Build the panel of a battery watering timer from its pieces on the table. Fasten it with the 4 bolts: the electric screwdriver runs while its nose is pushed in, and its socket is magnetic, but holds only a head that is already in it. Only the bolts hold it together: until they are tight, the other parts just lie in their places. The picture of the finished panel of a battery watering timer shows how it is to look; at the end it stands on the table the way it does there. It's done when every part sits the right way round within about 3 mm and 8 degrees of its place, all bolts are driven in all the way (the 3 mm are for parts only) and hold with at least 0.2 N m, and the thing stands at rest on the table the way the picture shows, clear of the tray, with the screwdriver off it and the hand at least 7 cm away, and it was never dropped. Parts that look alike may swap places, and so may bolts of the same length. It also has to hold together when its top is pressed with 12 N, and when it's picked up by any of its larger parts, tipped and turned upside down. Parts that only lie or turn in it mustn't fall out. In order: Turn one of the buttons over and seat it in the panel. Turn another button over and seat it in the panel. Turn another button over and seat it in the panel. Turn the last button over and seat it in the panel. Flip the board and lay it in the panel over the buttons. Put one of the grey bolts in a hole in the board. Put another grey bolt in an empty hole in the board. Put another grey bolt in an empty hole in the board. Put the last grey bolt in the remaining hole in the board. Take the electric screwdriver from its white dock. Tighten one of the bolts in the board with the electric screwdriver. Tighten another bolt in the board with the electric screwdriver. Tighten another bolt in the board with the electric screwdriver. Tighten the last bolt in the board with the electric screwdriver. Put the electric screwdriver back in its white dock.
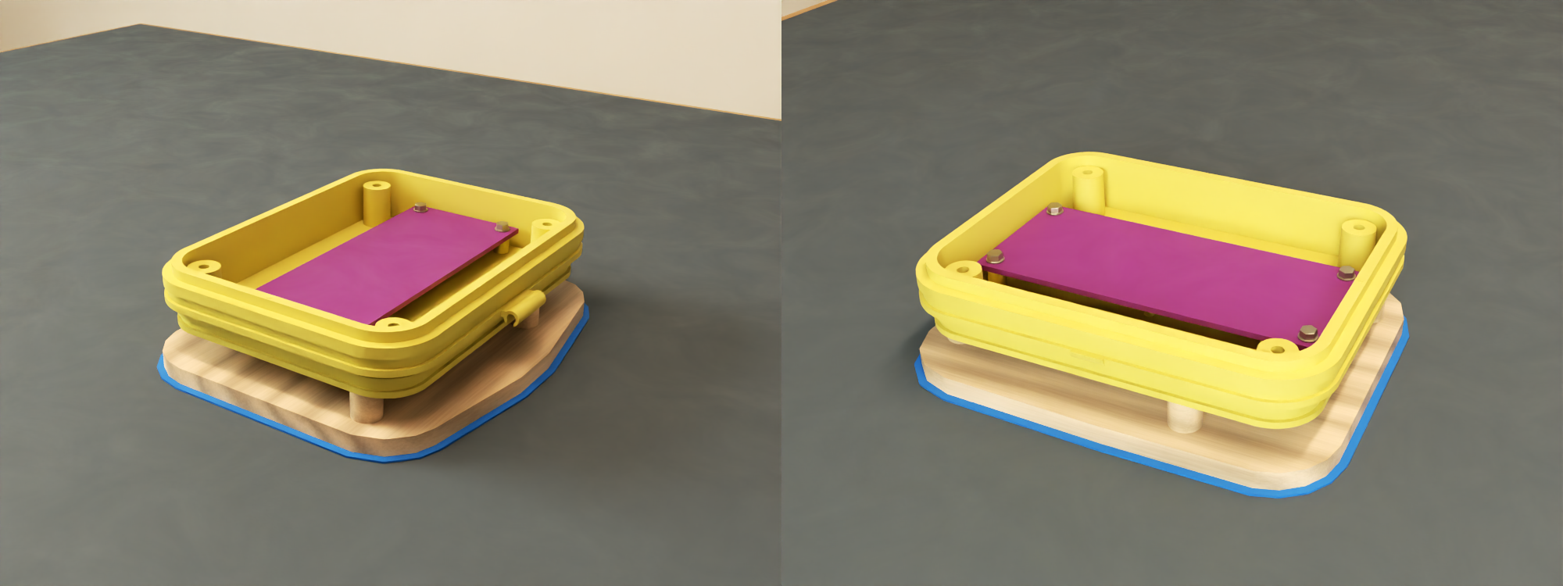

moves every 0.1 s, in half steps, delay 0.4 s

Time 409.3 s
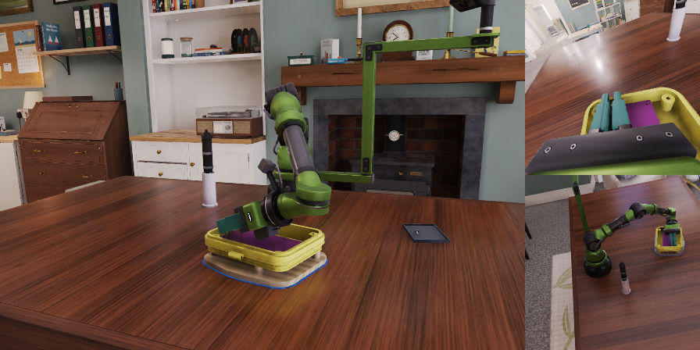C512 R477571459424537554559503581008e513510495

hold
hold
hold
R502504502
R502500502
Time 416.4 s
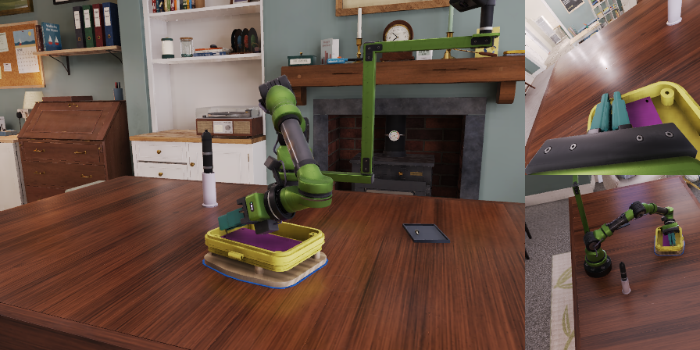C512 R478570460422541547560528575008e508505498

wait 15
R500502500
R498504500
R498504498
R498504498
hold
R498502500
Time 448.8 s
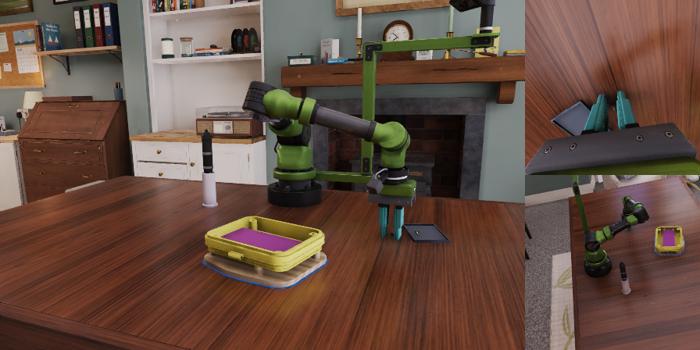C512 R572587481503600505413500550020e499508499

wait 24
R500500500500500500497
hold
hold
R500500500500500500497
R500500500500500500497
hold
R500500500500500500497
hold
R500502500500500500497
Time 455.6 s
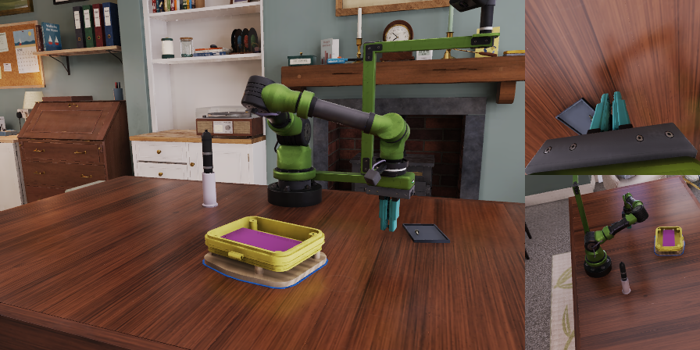C512 R568580480499600507416495555009e498502502

R436462483510526522500
R436470483510526522500
R436476485507526524500
R436482485505526526500
R436488485505524526500
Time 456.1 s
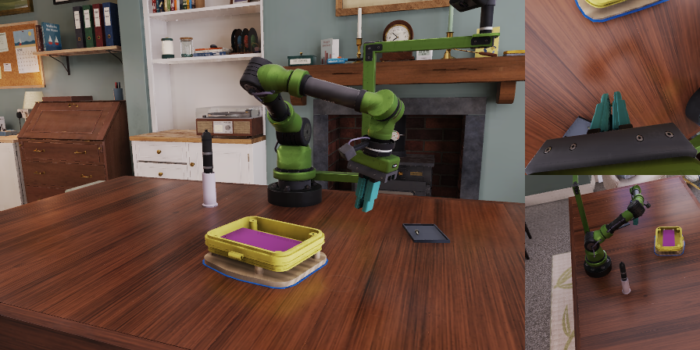C512 R551566475484597520436474572009e498493507

R436492485505524526500e513498497
R436494483505524527500
R436498483505522527500
R438500483503522527500
R438502483500522529500
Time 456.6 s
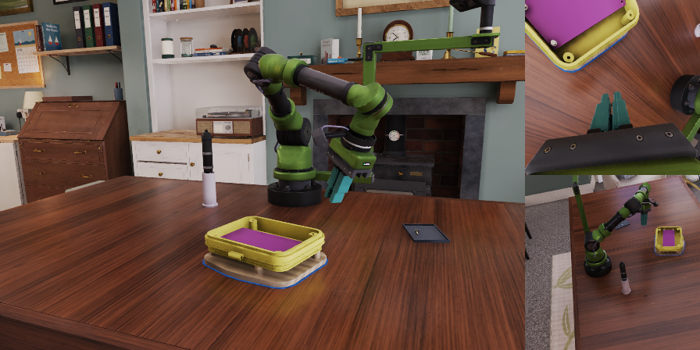C512 R533561471469589532463457583009e502489508

R438502485500522529500
R438504485500520531500
R436506483500518531500e514524482
R437506481500518531500
R437506481498518530500
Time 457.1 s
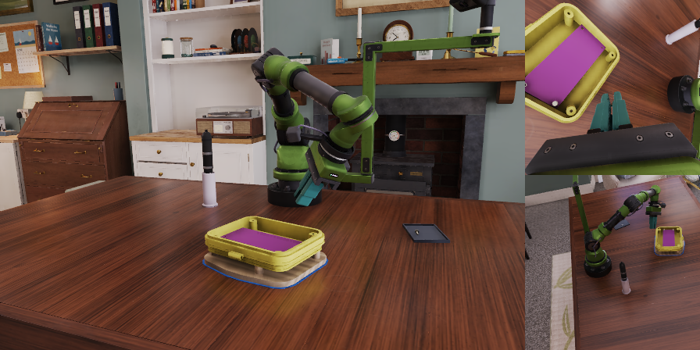C512 R515561466455578543495450586009e507490506

R438508483498518532500
R436510485498516532500
R436512485498514532500
R435514487496514532500
R439518490496512530500
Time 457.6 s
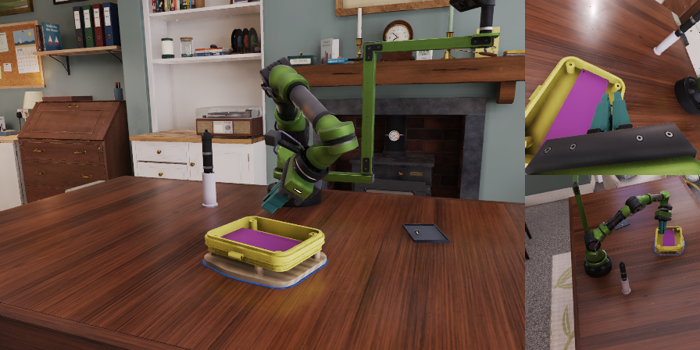C512 R497562461443563552526453585009e511498500

R449522492497508524500
R464522495497506516500
R478518498498502508500
R486512499499500504500e488512500
R494506501
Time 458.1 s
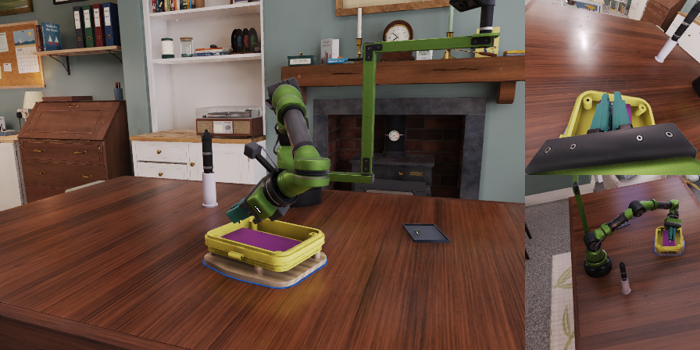C512 R480566458435547559549467580009e513510495

hold
R500500500
hold
hold
hold
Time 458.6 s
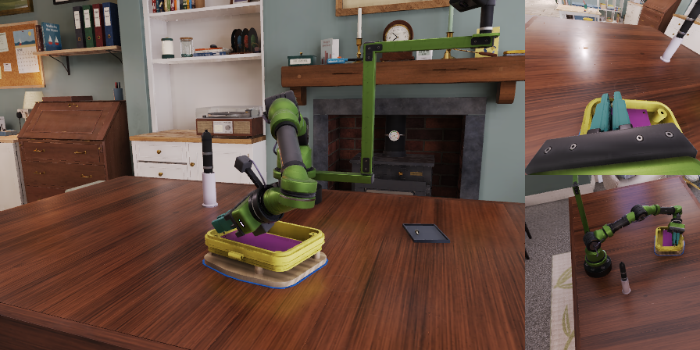C512 R476570458433544560553471580009e511513494

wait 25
R500502500
R502504500
R502506500
R502506500
R502504500
hold
R500502502
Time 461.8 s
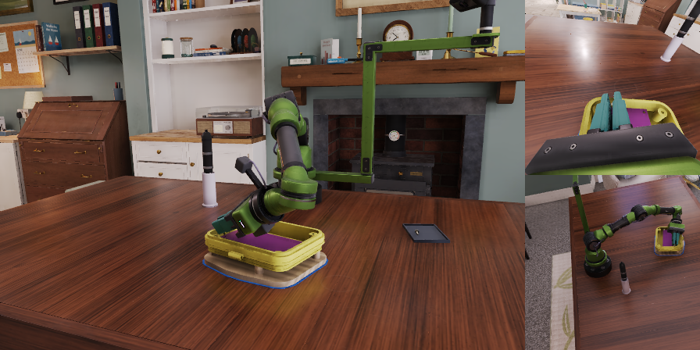C512 R476571458433544560552471580009e511514494

R500504502
R498502500
hold
R498500500498500502500
R500500500494502507500
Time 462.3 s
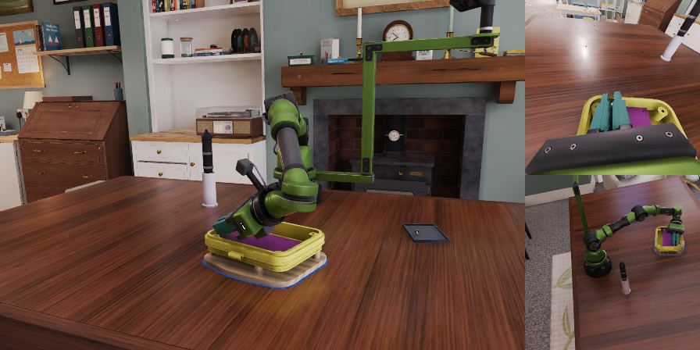C512 R476572458433544560552471580009e511514494

R502500502489502512500
R504500503486502520500
R505498503483502523500
R505500503481502525500
R505502503481502523500
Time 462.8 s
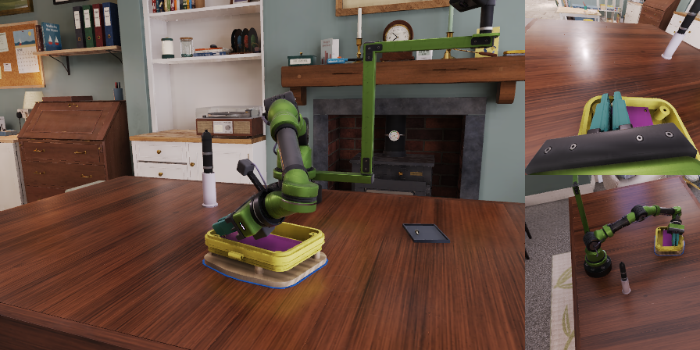C512 R476572458431543559555477581009e511513494

R504502503489502512500
hold
hold
hold
R500500500500500500505
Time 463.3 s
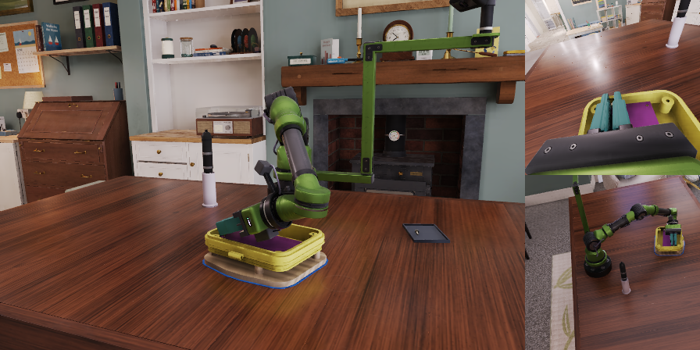C512 R477572459425537554558501581009e511512495

hold
hold
hold
hold
hold
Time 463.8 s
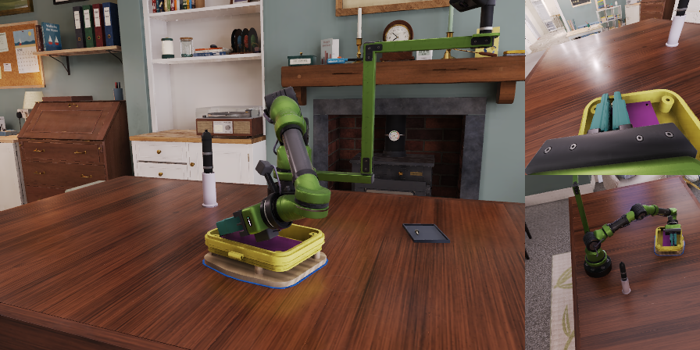C512 R477572459425537554558501581009e511512495

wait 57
R500498500
R505488497
R515480497500500498500
R535480499498498491500e505478507
R556482505495498485515
R575482513492498478500
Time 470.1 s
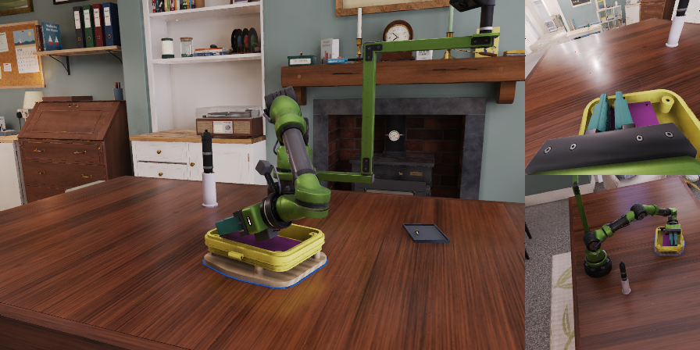C512 R478571459425537554558500581014e512511495

R592486519491496474500
R598492520492494470500e488462520
R600496522490494469500
R599496524488494469500
R599498524490494469500e479484512
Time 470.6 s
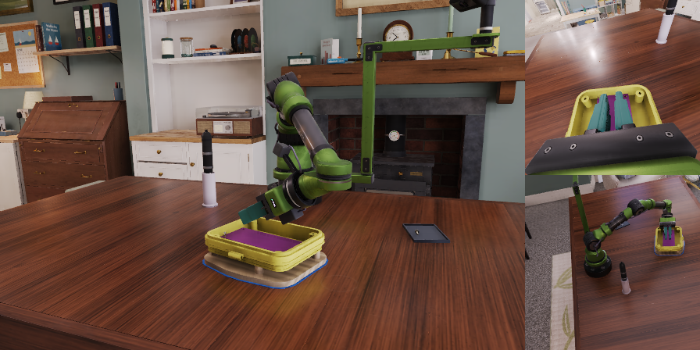C512 R495566461430552549556496583016e513501498

R599498524490492469500
R601498525488492469500
R602498521488492471500e486506499
R602502521488492471500
R602506523488492471500
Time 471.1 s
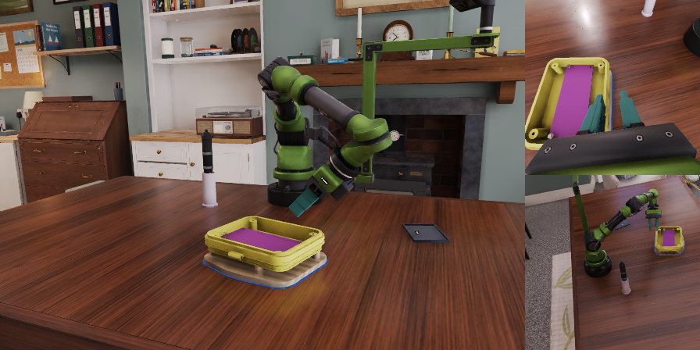C512 R523565468446575538547489588029e508495502

R599510524488492471500
R597516524486490471500e495534485
R595524525485490472500
R593532525485490472500
R593536523485490474500e511550478
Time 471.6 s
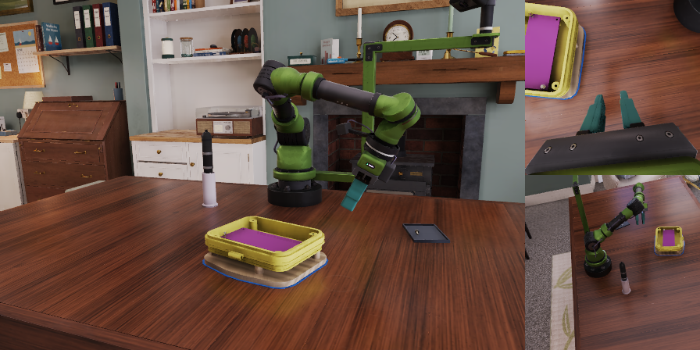C512 R551565474466591524536489593029e506498501

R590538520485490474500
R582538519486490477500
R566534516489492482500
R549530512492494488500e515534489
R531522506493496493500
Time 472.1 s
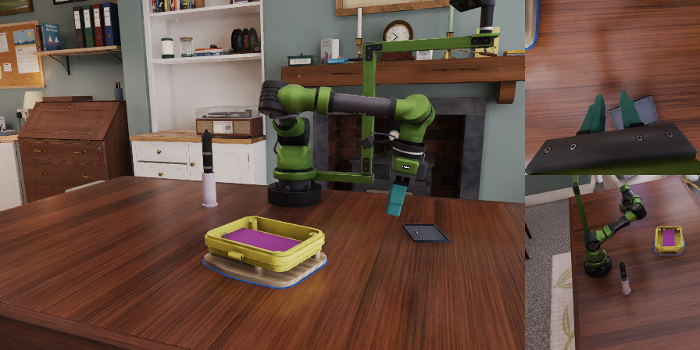C512 R577574481489599508525495597029e508510496

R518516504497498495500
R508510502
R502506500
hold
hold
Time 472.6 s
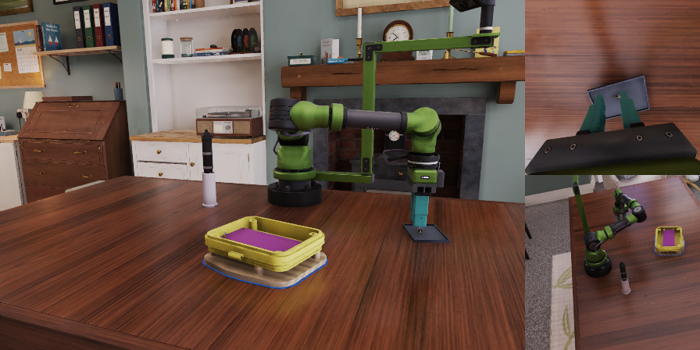C512 R589581483499600500520500598029e513517493

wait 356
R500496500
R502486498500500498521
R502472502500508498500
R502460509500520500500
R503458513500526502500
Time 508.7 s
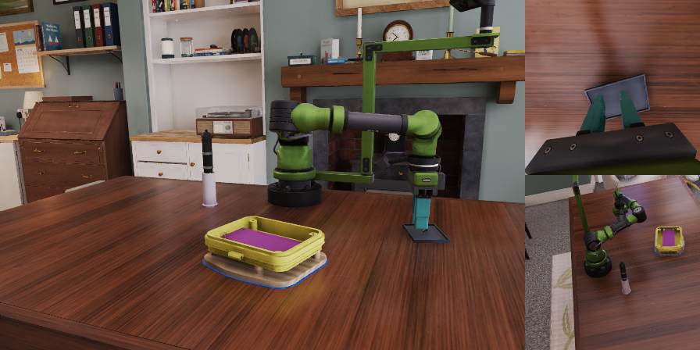C512 R589582483499600500520500598029e513518493

R503460515500530500500e504486503
R503464515500530500500
R502470513500526500500
R502476511500518500500
R503484507500512500500
